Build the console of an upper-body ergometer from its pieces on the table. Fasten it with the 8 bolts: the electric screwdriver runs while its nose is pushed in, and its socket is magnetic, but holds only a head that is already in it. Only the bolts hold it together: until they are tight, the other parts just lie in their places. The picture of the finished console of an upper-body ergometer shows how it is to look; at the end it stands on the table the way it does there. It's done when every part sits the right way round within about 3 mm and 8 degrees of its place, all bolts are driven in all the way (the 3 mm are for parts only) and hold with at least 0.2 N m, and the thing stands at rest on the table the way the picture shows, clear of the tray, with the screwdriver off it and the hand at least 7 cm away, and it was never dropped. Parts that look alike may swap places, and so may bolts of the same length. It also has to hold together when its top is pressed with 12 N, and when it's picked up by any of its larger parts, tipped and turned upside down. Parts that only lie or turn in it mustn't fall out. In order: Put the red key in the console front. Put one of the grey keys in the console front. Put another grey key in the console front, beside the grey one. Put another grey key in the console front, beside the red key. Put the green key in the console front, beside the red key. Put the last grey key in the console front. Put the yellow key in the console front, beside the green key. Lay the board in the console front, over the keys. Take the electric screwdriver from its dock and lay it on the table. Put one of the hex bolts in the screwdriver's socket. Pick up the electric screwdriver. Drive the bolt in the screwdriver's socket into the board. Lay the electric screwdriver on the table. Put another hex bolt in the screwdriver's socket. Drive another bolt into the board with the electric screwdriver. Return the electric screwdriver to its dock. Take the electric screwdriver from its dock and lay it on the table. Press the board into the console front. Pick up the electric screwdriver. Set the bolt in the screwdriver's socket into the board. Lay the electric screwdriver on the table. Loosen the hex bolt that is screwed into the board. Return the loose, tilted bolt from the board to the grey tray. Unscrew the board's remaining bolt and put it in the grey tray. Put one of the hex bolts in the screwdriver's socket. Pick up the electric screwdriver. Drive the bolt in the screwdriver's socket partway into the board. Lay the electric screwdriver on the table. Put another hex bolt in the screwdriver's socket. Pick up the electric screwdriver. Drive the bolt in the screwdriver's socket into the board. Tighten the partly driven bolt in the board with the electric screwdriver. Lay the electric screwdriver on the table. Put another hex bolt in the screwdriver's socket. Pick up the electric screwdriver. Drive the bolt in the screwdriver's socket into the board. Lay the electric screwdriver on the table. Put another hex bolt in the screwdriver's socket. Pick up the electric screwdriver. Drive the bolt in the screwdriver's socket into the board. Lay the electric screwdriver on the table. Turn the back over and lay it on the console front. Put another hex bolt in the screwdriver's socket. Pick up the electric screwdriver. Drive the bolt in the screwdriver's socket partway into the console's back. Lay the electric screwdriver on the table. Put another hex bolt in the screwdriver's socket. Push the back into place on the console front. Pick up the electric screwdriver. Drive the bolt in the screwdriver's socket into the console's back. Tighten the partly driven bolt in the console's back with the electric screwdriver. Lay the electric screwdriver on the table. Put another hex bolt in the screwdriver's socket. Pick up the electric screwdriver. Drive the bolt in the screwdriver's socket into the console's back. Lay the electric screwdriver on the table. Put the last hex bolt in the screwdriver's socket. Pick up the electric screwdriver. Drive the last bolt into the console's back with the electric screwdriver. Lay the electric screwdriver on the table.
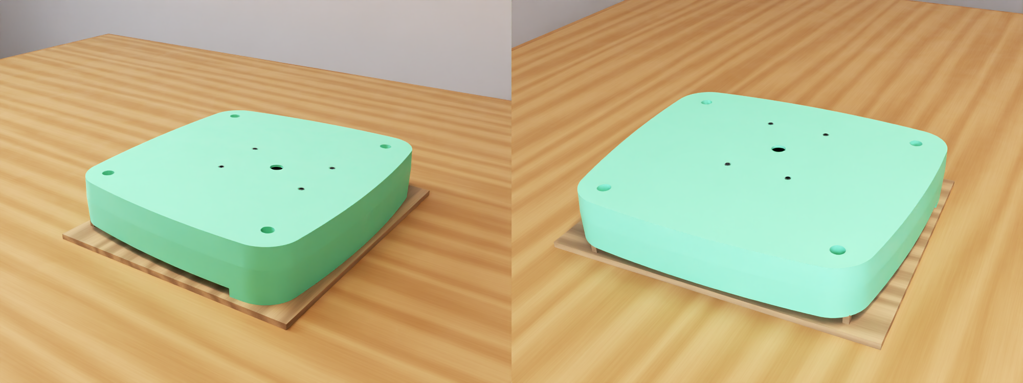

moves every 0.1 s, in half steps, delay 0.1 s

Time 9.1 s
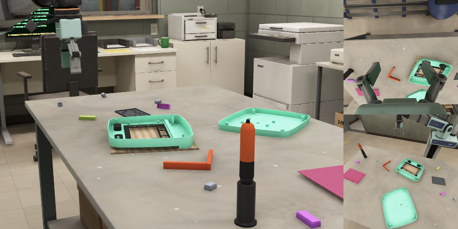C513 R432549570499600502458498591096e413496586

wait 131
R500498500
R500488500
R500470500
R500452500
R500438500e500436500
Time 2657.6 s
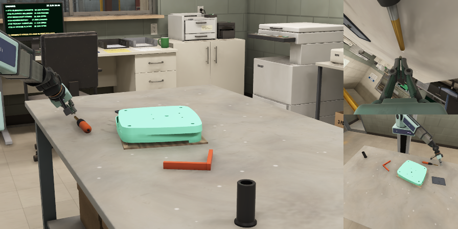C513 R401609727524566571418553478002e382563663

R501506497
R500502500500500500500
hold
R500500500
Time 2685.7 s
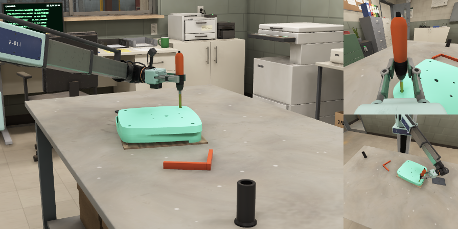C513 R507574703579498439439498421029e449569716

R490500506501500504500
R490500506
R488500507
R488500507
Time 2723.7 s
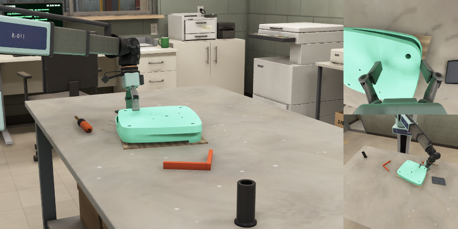C513 R462603688506598480468521593090e446542682

hold
hold
hold
hold
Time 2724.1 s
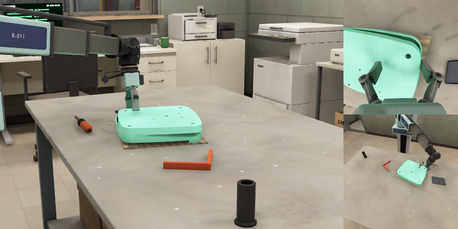C513 R462603688506598480468521593090e446542682

hold
hold
hold
hold
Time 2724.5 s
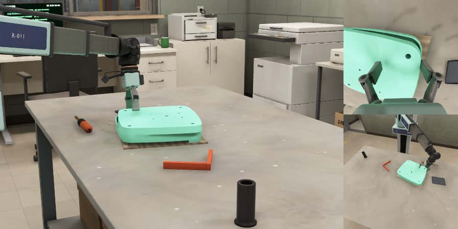C513 R462603688506598480468521593090e446542682

hold
hold
hold
hold
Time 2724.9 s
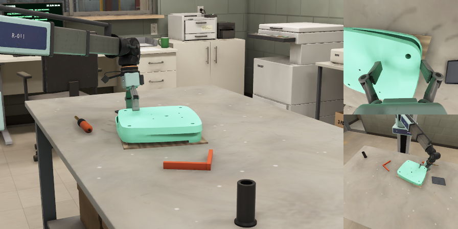C513 R462603688506598480468521593090e446542682

hold
hold
hold
hold
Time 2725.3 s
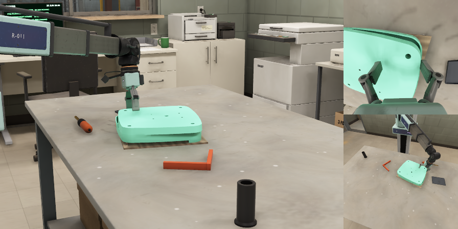C513 R462603688506598480468521593090e446542682

hold
hold
hold
hold
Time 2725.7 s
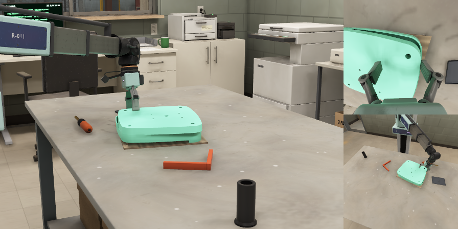C513 R462603688506598480468521593090e446542682

hold
hold
hold
hold
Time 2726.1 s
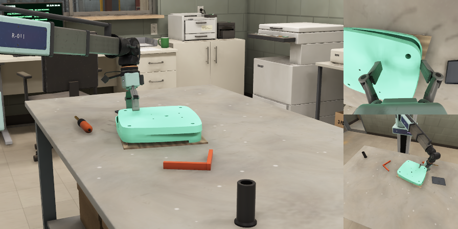C513 R462603688506598480468521593090e446542682

hold
hold
hold
hold
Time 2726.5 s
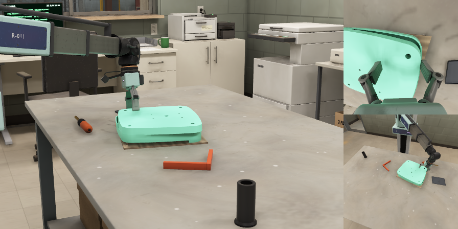C513 R462603688506598480468521593090e446542682

R499500498
R500500496
hold
hold
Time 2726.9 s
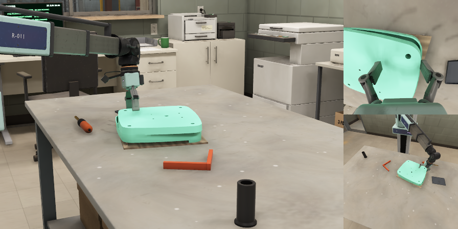C513 R462603688506598480468521593090e446542682

hold
hold
R500498496
hold
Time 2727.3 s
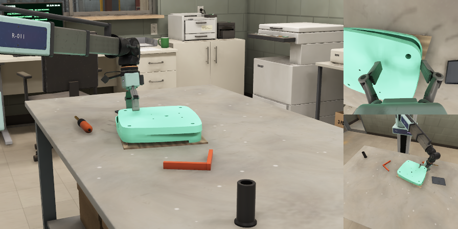C513 R462603688506598480468521593090e446542681

R500496496
hold
R502496495
R500496496
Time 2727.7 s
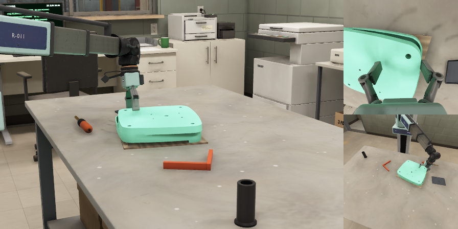C513 R462603688506598480468521593091e446542681

hold
hold
R500498494
hold
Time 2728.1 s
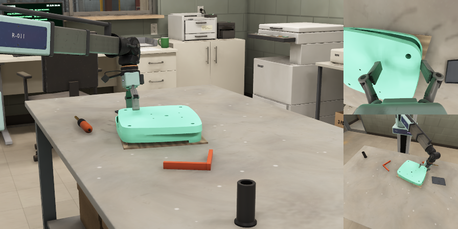C513 R462603688506598480468521593091e446542681

R500498496
hold
hold
hold
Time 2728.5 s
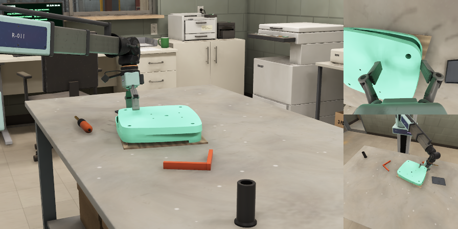C513 R462603688506598480468521593091e446542681

hold
hold
hold
hold
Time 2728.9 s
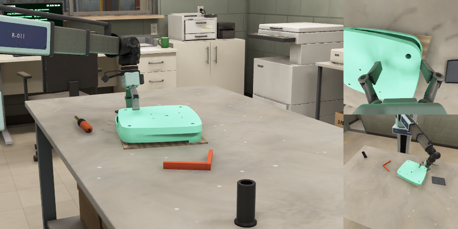C513 R462603688506598480468521593091e446542681

hold
hold
hold
hold
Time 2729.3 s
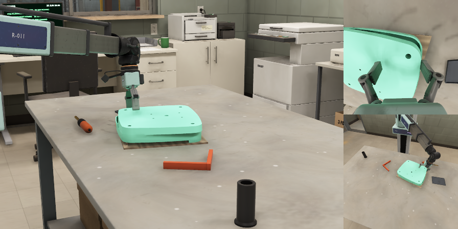C513 R462603688506598480468521593091e446542681

hold
hold
hold
hold
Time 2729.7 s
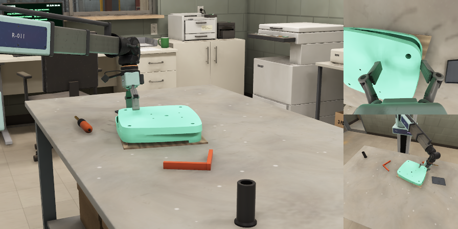C513 R462603688506598480468521593091e446542681

hold
hold
hold
hold
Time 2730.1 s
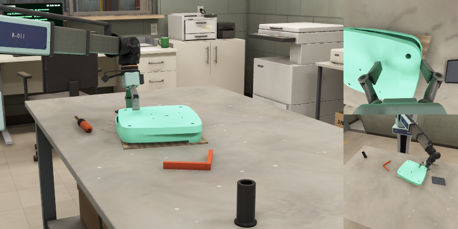C513 R462603688506598480468521593091e446542681

hold
hold
hold
hold
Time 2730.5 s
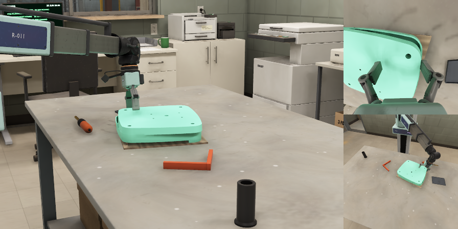C513 R462603688506598480468521593091e446542681

hold
hold
hold
hold
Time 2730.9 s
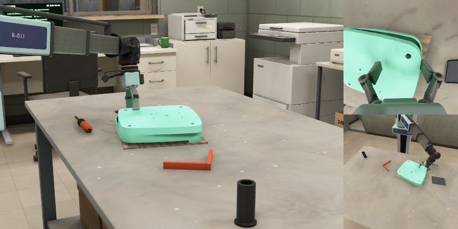C513 R462603688506598480469521593091e446542681

hold
hold
hold
hold
hold
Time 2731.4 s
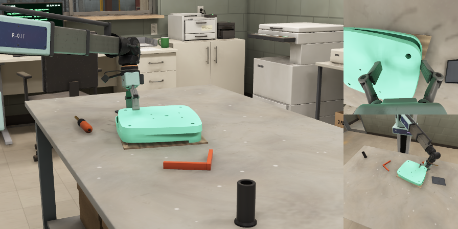C513 R462603688506598480469521593091e446542681

hold
hold
hold
hold
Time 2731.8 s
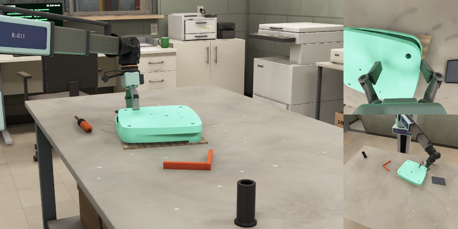C513 R462603688506598480469521593091e446542681

hold
R500498494
R498498494
hold
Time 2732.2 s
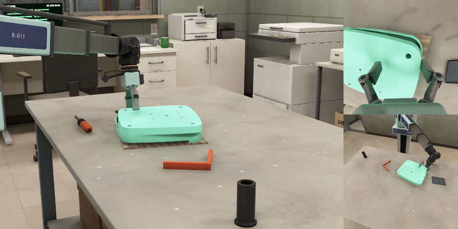C513 R462603688506598480468521593091e446542681

R496498495
R497500493
R495500493
hold
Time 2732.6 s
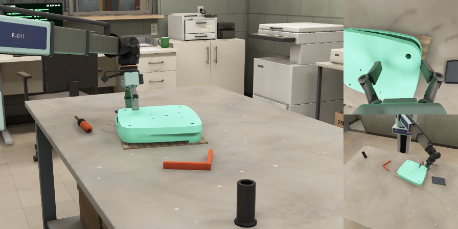C513 R461603688506598480468521593091e446541681

R497498493
R497498493
R497498493
R495498493
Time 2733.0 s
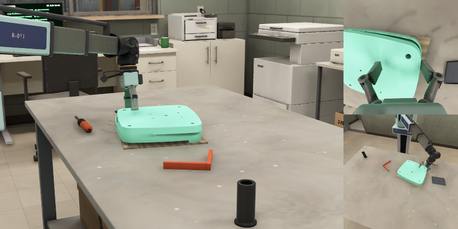C513 R461603688506598480468520593091e445541681

hold
hold
hold
R500500494
